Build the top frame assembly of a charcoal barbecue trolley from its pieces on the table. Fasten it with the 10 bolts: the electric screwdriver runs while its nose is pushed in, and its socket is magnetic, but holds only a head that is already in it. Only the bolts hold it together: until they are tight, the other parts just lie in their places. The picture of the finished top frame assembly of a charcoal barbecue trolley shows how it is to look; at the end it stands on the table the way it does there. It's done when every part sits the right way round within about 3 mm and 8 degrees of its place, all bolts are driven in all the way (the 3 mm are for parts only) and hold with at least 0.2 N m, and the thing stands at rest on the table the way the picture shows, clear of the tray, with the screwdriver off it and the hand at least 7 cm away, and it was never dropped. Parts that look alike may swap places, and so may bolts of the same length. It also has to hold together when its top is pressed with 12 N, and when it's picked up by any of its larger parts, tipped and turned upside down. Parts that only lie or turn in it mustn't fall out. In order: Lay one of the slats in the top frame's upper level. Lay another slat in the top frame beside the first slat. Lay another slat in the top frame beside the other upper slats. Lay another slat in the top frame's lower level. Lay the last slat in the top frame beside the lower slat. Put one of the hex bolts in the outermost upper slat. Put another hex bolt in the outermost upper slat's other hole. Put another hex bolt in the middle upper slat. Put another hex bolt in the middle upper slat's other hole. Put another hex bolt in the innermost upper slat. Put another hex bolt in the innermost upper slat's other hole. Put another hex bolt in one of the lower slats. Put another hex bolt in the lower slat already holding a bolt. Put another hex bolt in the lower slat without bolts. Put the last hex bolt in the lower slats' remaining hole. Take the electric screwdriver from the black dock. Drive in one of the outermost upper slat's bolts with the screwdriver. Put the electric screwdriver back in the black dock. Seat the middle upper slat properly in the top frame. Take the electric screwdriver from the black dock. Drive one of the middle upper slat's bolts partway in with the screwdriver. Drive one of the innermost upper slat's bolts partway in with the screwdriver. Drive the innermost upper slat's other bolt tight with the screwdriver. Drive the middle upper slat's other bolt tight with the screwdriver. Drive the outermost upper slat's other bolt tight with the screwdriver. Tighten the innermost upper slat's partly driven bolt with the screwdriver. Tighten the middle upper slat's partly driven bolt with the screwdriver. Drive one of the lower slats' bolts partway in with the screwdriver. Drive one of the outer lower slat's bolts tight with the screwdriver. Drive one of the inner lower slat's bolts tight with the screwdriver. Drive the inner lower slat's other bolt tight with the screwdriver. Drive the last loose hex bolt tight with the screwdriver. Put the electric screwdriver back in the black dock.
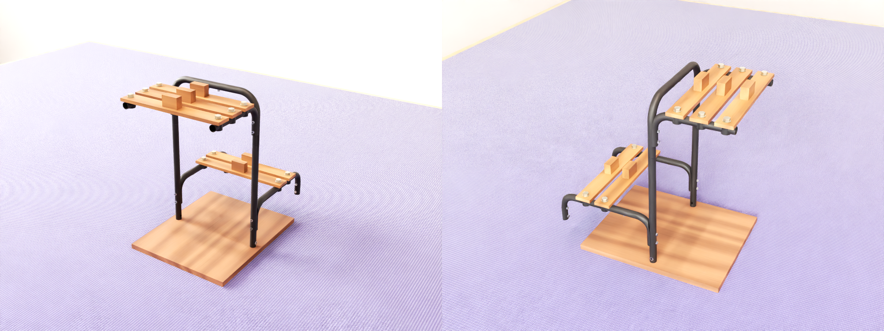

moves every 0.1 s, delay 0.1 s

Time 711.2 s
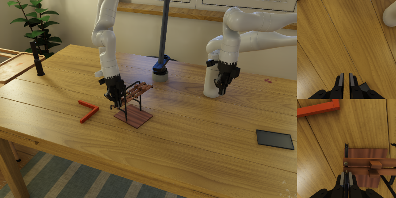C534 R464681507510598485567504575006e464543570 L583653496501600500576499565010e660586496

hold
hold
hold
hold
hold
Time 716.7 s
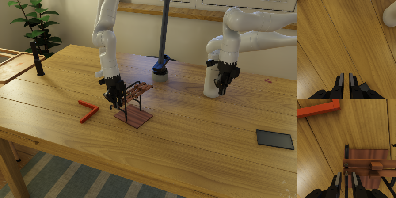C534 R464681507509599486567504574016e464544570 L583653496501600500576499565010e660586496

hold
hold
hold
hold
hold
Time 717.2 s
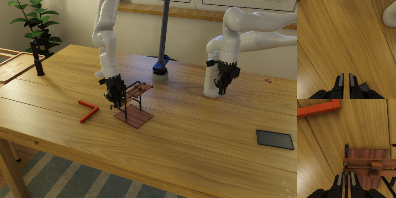C534 R464681507509598485567505574014e464544570 L583653496501600500576499565010e660586496

hold
hold
hold
hold
hold
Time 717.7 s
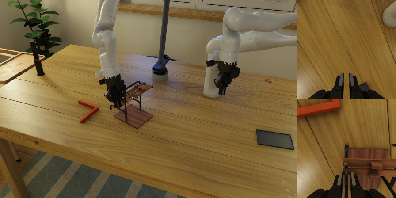C534 R464681507509598485567505575014e464544570 L583653496501600500576499565010e660586496

hold
hold
hold
hold
hold
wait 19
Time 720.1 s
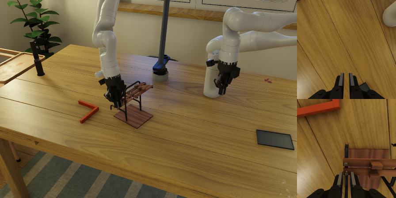C534 R464681507509598485567505574014e464544570 L583653496501600500576499565010e660586496

hold
hold
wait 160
L500500500500500500530
R499496501 L496501500501497500500
R498490502 L490502499503493501500
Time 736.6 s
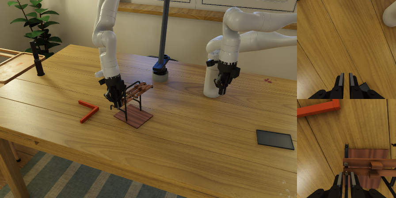C534 R464681507509598485567505574014e464544570 L583653496501600500576499565010e660586496

R494482506500501500500 L480503498507485501500
R488477512501503500500 L470505497510476501500e478494483
R478477519501505500500 L461507496512470501500
R470483526502507500500 L457507495514468500500
R464487530503509500540 L455507494515467499500
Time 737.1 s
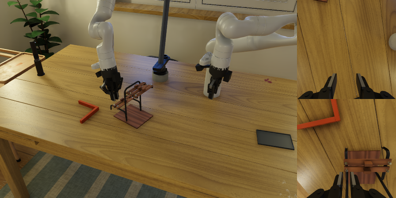C534 R460673510509598485569504572014e461538579 L572654495498599512555491583040e651583490

R461488532503510499540 L454507494516466497500
R460489534503511500540 L453507495517466495500e464504476
R459489534503511500540 L452507494518466493500
R459489534503511500540 L452508494519466491500
R458488534503511500540 L451508494520467489500
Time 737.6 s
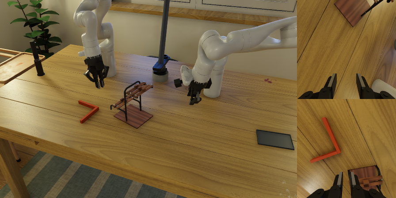C534 R438665529508599488582501558014e451531592 L543658490488591539489459591040e631583477

R458488535504511501540 L452508495521468487500
R459488535504511501540 L452508495521469486500
R460488533503511500527 L452507495521471484500
R460489533503510500500 L453507495521473483500
R460489532503510501500 L454506495521475482500
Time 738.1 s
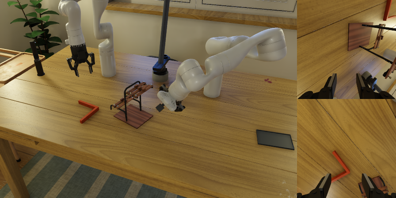C534 R416659547506599491592498540060e442527606 L516663484479575563432443546040e607591466

R461489530503510501500 L457507495521477481500
R462489529503510501500 L457507496520479481500
R464490528503509501500 L459507496520481481500
R466490527502509501500 L460506496519483481500
R464489528502509500500 L463508499518486481500
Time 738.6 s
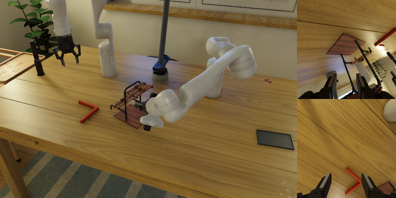C534 R395653564504600495597497523060e437526614 L493668480473556579406465492040e581605460

R460488532503510500500 L465509505516488483500
R458489534503511501500e498502483 L472511511513491487500
R458489535503511501500 L480510515508495493500
R459489534503511501500 L488509517503498497500
R459488534502511501500 L493507515
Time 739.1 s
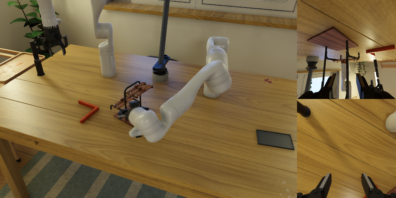C534 R377647579503600497600497506060e435526609 L478673482470542586405496469040e564619461

R458488534502511501500 L497504509
R458489534502511501500 L500502503
R458489534502511501500 L501500500
R458488535502511501500
R459488535502511501500
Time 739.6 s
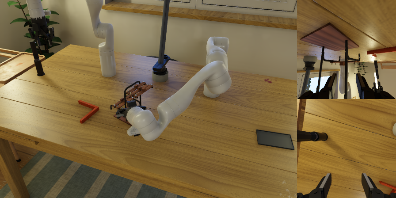C534 R354641598501600500599499485060e424530594 L475676487470542586405498468040e564619461

R460488535502511501500 L500500500
R461488533501510501500
R464490530501509501500
R471492524501508501500
R481495515501505501500
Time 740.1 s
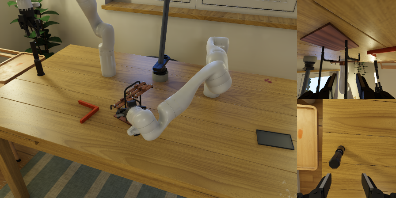C534 R331633618500600503593501464060e402537588 L475676487470542586405498468040e564618461

R490497508500503501500
R496499503
hold
hold
hold
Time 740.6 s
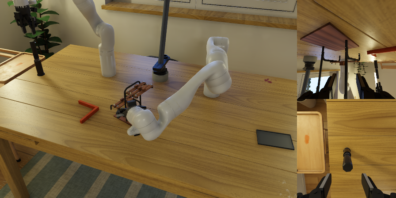C534 R325632623500600504591502459060e396540589 L475676487470542586405498468040e564619461

hold
R500500500
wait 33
R500501500
R501505500500498500500 L499502503
R501512500500496500500 L498503507
R502522500500495500500 L497504511
